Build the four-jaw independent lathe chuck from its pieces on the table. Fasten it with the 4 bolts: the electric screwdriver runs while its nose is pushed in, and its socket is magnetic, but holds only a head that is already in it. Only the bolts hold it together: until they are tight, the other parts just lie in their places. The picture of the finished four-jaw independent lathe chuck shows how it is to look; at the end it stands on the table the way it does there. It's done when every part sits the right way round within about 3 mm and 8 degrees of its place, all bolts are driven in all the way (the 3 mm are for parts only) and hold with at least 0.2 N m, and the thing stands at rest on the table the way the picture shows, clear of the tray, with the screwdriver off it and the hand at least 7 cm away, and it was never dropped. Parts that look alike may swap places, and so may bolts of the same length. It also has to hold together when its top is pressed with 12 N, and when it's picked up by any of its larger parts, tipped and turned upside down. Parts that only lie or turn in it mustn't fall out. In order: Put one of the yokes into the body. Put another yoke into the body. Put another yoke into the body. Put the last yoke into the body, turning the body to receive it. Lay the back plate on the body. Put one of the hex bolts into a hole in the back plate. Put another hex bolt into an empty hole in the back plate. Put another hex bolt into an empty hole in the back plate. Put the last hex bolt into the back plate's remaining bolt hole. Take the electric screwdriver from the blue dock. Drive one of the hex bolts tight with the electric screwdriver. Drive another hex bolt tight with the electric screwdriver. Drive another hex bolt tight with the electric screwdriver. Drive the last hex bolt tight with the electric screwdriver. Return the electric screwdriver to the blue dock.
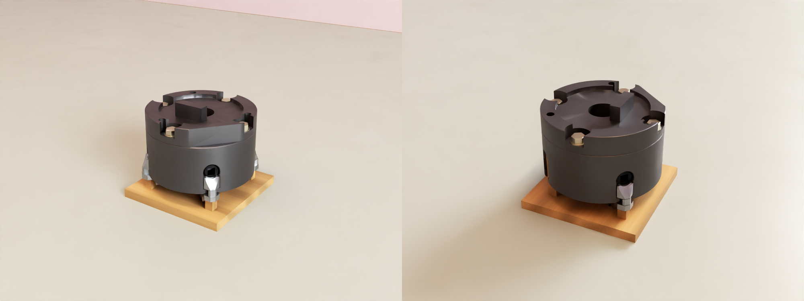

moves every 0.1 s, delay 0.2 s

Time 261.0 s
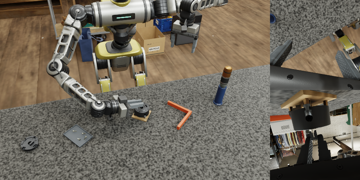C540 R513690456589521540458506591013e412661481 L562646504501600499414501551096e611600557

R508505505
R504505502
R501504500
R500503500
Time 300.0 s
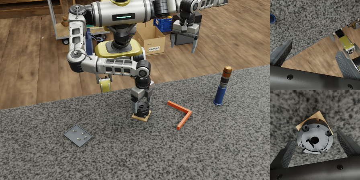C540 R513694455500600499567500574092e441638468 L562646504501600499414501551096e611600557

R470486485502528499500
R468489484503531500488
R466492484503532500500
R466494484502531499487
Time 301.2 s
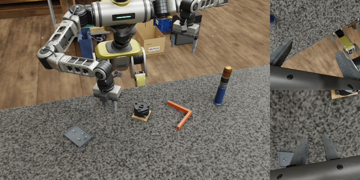C540 R475685437507600505592495462031e409637471 L562646504501600499414501551096e611600557

R467512485503531500500
R467513484502531499495
R466514484502531499500
R467515484502530499500
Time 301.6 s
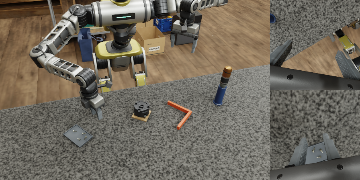C540 R461689430511599505564497423034e400638475 L562646504501600499414501551096e611600557

R470517486502528500500
R475518489502522500500
R486519493501512500500
R496516497500504500500
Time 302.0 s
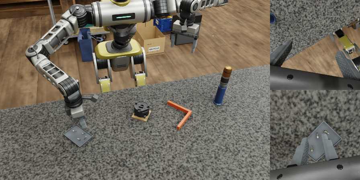C540 R447696424513599502525499403029e394640479 L562646504501600499414501551096e611600557

R501509499
hold
hold
hold
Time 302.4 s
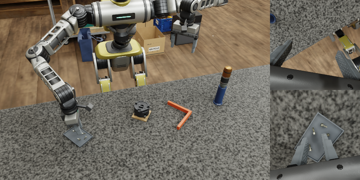C540 R443702422514599502514500401029e393642480 L562646504501600499414501551096e611600557

hold
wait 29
R500502500500500500488
R500509501
R501515501500499500496
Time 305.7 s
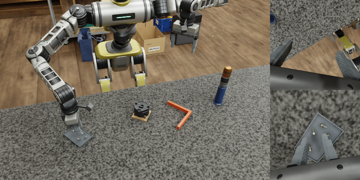C540 R443702422514599502514500401029e393642480 L562646504501600499414501551096e611600557

R500516501
R500513501
R500507501
hold
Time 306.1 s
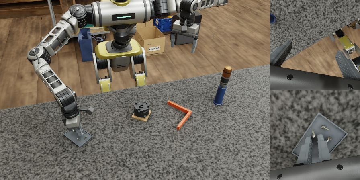C540 R443708422514599502515500401013e394644480 L562646504501600499414501551096e611600557

R500500500500500500487
hold
hold
hold
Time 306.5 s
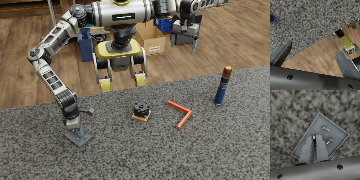C540 R443709422514599502515500401008e394645480 L562646504501600499414501551096e611600557

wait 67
R500496500
R500487500
R503480501499496499500
R508478503497487496500
R514480505496478494500
R518483506495473492500
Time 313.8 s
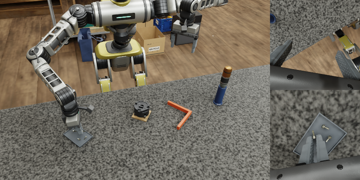C540 R444704423514599502517499401008e393643480 L562646504501600499414501551096e611600557

R521486507494471491500
R521488507493471491500
R522488508492472492500
R522488508491472491500
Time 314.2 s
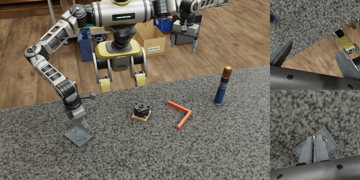C540 R452696425526597501556486418008e392642481 L562646504501600499414501551096e611600557

R522488509491472491500
R522490509490472491500
R522490509489472491500
R522490509488473490500
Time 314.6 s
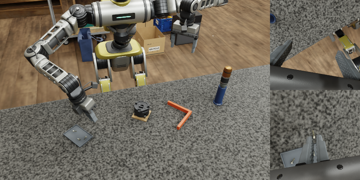C540 R460691429536593502579471445008e391642481 L562646504501600499414501551096e611600557

R521490509488473490500
R521491508487474490500
R522492508486474490500
R523493508485474490500
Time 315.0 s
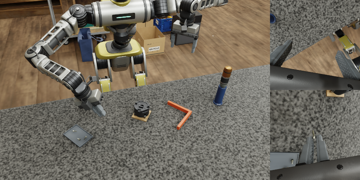C540 R471686433549587503587451492008e392644481 L562646504501600499414501551096e611600557

R523494507484475490500
R522495507483476490500
R522496508483476490500
R523496509482477489500
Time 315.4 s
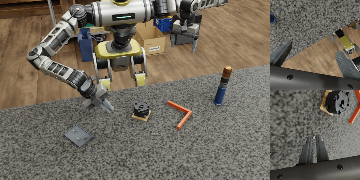C540 R481683436560580504574443536008e394647481 L562646504501600499414501551096e611600557

R523497510481478489500
R523499510481478489500
R523501509480479489500
R522501509479480489500
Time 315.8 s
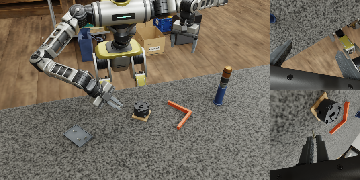C540 R489682440569573505551447568008e395650482 L562646504501600499414501551096e611600557

R522500510478480489500
R522501509478481489500
R522501509478482488500
R520502508479484489500
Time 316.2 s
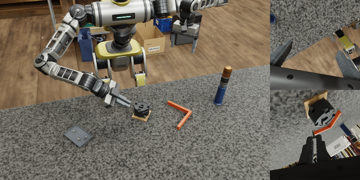C540 R499682444578563507518467593008e399655483 L562646504501600499414501551096e611600557

R516505507483488491500
R509510505489493495500
R504512503495497498500
hold
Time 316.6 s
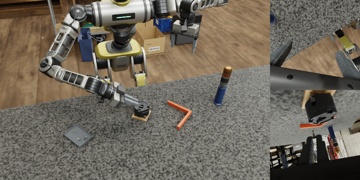C540 R508684448585552508492497600008e403662485 L562646504501600499414501551096e611600557

hold
R500500500500500500500
hold
hold
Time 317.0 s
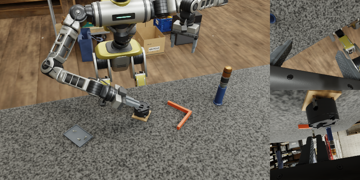C540 R508686448585551508490500600008e403662486 L562646504501600499414501551096e611600557

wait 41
R505502500
R509505500
R508508500
R502510500
R500509500
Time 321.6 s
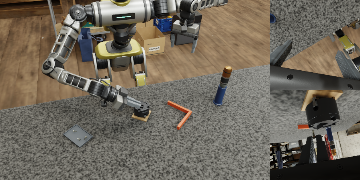C540 R510688448585551509490500600008e405663486 L562646504501600499414501551096e611600557

R500505499
R501503499
R501502500
R501502500
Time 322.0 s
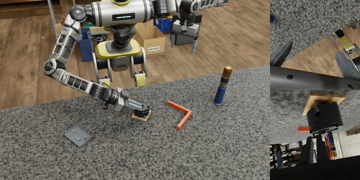C540 R511691448585551508490500600008e406664486 L562646504501600499414501551096e611600557

R501501500
R501501500
R502501500
hold
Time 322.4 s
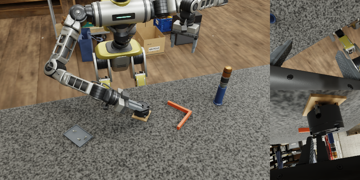C540 R511692448585551508490500600008e406665486 L562646504501600499414501551096e611600557

R501500500500499498500
R500500500500500494500
R499501500501500490500
R498501500501500488500
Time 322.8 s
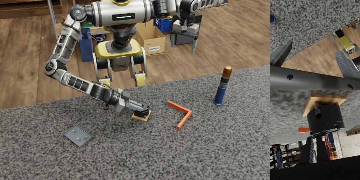C540 R512692448586551509490500599008e407665486 L562646504501600499414501551096e611600557

R498500500501500488500
R498500500
R499500500500500497500
hold
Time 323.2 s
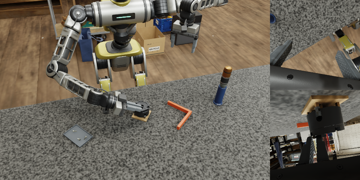C540 R511692448593535509490500599008e406670492 L562646504501600499414501551096e611600557

hold
hold
R500500500500500501515
R500500500500500500503
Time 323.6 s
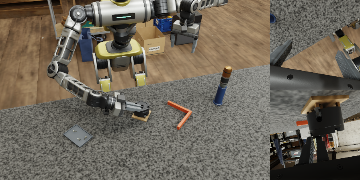C540 R511692448594534509490501599008e407671492 L562646504501600499414501551096e611600557

R500498500
R501493500
R500488499
R497489499
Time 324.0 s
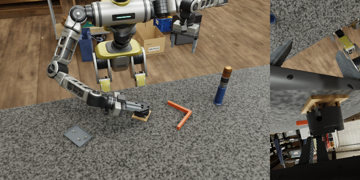C540 R511691448594534509490501599011e406670492 L562646504501600499414501551096e611600557

R494491499500500501513
R495495499
hold
hold
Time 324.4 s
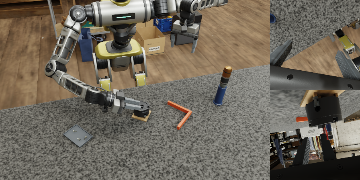C540 R509687447593535509490501600024e404668491 L562646504501600499414501551096e611600557

hold
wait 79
R498496499500499500500
R495488498499498502500
R485486493495494507500
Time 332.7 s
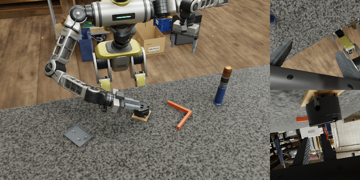C540 R509687447593535509490501600024e404668491 L562646504501600499414501551096e611600557

R472491487490488513500
R461497481487484518500
R457500480485483521500
R455503480485482521500
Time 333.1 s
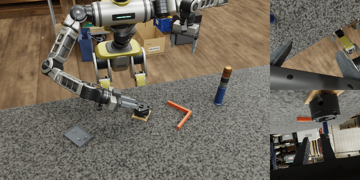C540 R502683444588545515480507598024e402662486 L562646504501600499414501551096e611600557

R453507479485482521500
R453510478485482521500
R455512479485482522500
R456516479485482522500
